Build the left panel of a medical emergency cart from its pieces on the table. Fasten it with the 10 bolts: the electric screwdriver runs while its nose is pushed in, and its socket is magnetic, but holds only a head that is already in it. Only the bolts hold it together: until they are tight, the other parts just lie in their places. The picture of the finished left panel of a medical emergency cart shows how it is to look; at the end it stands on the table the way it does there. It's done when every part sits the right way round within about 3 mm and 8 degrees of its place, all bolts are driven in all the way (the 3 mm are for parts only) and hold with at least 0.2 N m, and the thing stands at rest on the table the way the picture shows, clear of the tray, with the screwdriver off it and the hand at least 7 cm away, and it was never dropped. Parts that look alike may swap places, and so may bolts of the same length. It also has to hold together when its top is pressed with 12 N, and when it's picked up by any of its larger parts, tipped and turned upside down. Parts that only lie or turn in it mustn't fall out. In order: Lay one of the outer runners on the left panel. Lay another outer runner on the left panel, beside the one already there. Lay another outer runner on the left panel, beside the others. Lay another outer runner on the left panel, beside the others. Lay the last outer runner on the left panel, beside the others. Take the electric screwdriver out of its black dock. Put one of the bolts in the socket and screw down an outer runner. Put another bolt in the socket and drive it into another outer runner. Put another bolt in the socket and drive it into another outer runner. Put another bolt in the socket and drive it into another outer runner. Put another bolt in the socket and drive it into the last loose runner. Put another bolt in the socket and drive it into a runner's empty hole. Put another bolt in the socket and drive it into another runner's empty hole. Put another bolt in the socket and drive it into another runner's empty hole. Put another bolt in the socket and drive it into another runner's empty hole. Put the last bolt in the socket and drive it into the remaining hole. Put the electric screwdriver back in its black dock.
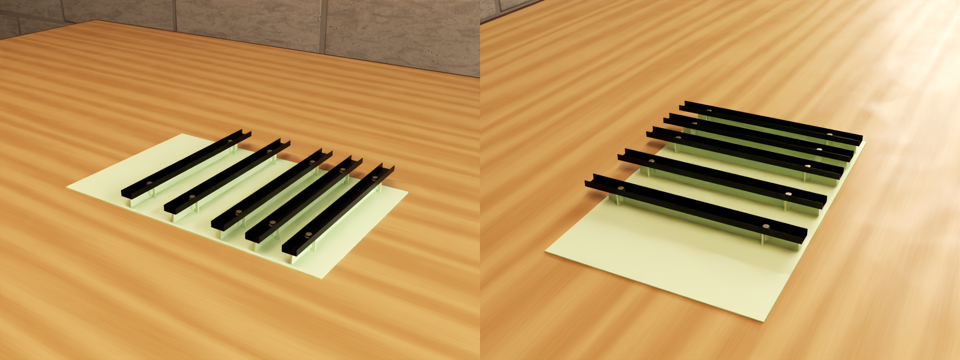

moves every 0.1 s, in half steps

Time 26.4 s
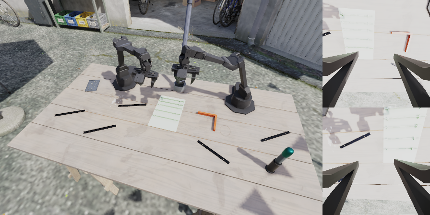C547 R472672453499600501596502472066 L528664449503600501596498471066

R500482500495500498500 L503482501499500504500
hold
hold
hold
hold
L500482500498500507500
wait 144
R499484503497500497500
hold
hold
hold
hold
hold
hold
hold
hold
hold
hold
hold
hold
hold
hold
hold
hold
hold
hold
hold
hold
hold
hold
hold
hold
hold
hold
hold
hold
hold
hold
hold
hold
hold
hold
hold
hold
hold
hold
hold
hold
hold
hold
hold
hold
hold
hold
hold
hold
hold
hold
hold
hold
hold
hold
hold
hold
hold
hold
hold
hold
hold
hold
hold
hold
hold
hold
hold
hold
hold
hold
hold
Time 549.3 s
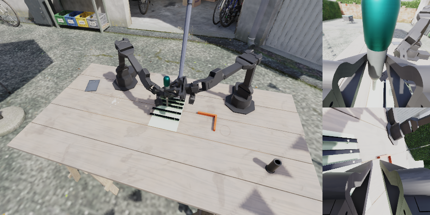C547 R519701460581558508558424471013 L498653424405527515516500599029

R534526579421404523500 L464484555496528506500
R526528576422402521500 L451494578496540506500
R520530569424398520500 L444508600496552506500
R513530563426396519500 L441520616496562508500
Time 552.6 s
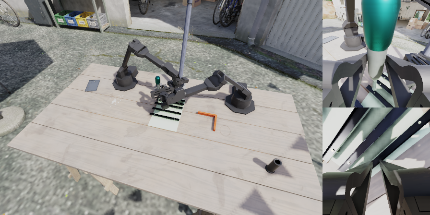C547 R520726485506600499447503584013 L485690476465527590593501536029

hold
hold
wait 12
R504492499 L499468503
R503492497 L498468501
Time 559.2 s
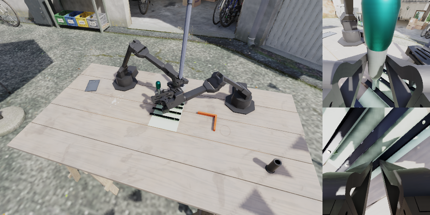C547 R519729485506600499446504584013 L486700476465527590593500536029

hold
hold
hold
hold
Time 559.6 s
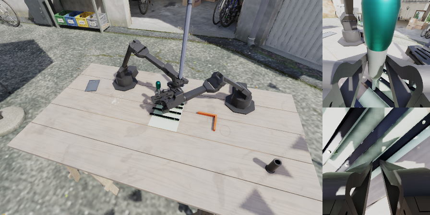C547 R519729485506600499446504584013 L486700476465527590593500536029

L503512503
hold
hold
hold
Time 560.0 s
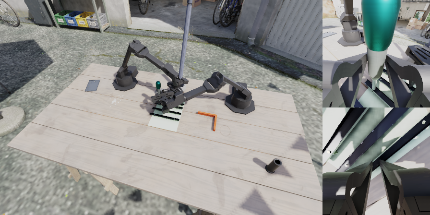C547 R519729485506600499446504584013 L486700476465527590593500536029

hold
hold
hold
hold
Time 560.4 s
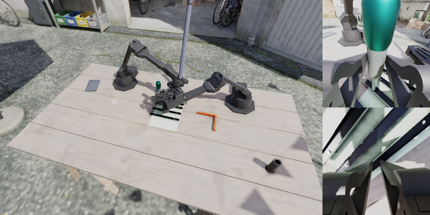C547 R519729485506600499446504584013 L486700476465527590593500536029

L501506502496500499500
L498504501
L499504503
R497502499501500502500
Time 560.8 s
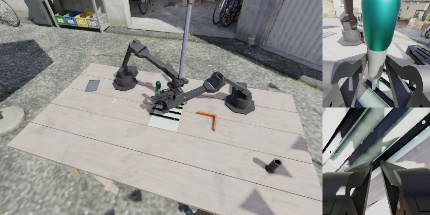C547 R519729485506600499446504584013 L486700476465527590593500536029

L499504503
hold
L499504503496502501500
hold
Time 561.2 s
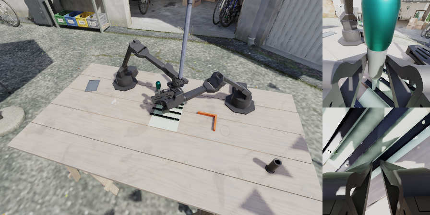C547 R519729485506600499446503584013 L486700476465527590593500536029

L498506501
hold
L501510502
L503512501496500499500
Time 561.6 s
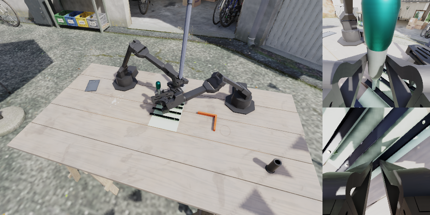C547 R519729485505600499446503584013 L486701476465527590593500536029

L503514501
hold
hold
hold
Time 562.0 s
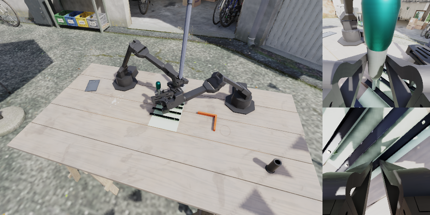C547 R519729485505600499446503584013 L486701476465527590593500536029

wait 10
L503510501
L502496499496500501500
L502482499495500504500
L502474499496496506500
L502466499496494508500
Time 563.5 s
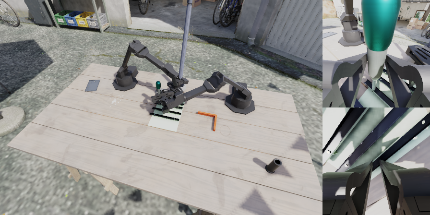C547 R519729485505600500446503584013 L486700476464527589593500537029

L501462502499494509500
L499454504499494509500
L499448504501494508500
L500438506
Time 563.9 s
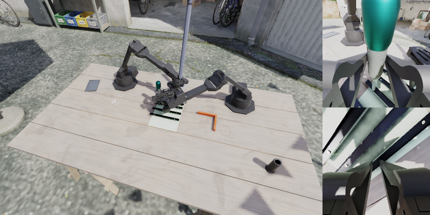C547 R519729485505600500446503584013 L486700475461527588591500541029

L498426507500496511500
L498414505498498513500
L499400504
L501388504
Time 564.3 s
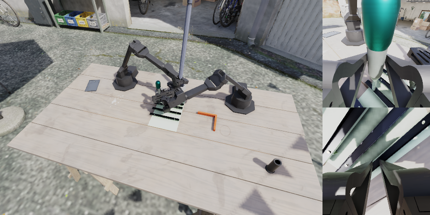C547 R519729485505600500446503584013 L485699476460527588591499542029

L501388502
hold
hold
hold
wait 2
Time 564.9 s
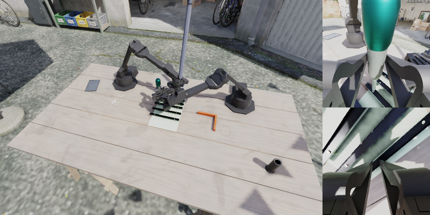C547 R519729485505600500446503584013 L486694476460527588591499542029

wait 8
R499500498500500500500
R505488496499500496500 L500434500500500513500
R513474495497500492500 L502438499501498510500
R513468495 L503434497
R515466495 L502426495501496510500
R514460493495500491500 L499410485500490511500
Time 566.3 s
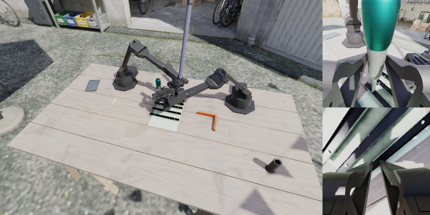C547 R519728485505600500446503584013 L486694476460527588591498542029

R514452491 L496392470498482511500
R513438489 L494374447498470511500
R510424486 L495364425495460510500
R496418476497504491500 L499358405495450510500
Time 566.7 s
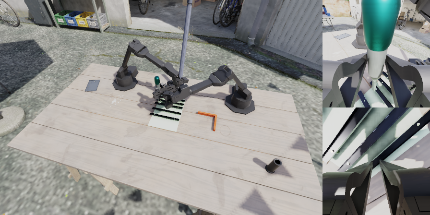C547 R519725485505600500446503584013 L484685469448528580583498555029

R476422462497508491496 L505356392495442510500
R453430438495516491500 L516358387495438510500
R433440415495520491500 L524360386496438512500
R410452406496524495500 L533362389498440511500
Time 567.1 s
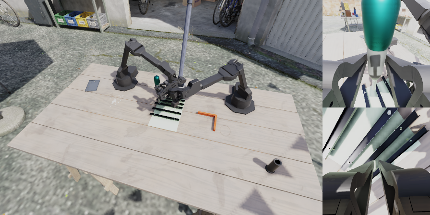C547 R511719476506600499453504588008 L485671451425530559561499579029

R396460401496528495500 L541366393498440513500
R386462404496530495500 L551368396498440513500
R381466408496530495500 L558372399499442515500
R379468413494530496500 L561380409499448515500
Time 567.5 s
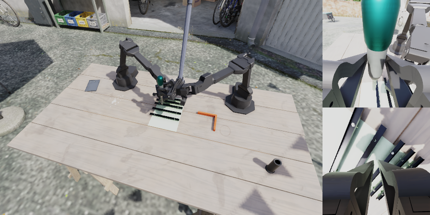C547 R493718462505600498468503595008 L491660434410529532534500594029

R375472421494530496500 L562390421499454515500
R373472432494530496500 L554404443499466515500
R370472442494530496500 L544416462496474514500
R366472449494530496500
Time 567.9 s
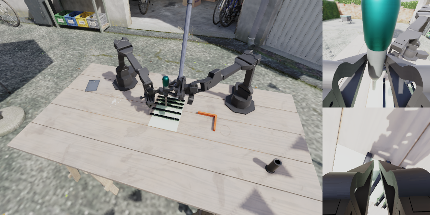C547 R472717451504600497484503599008 L497653423405526515516500599029

R366472456494530496500 L521438495
R362472463492532496500
R359472473493532498500
R356472482493532498500
